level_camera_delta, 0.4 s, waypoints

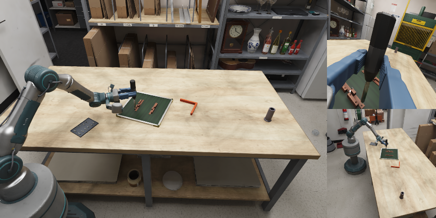R -181 762 1085, 96 -1 26, 26 -1 -96, 33. Base. Camera 926, 1 63 77, 100 -1 0

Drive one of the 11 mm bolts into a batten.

R503508499500500500468 B500500500
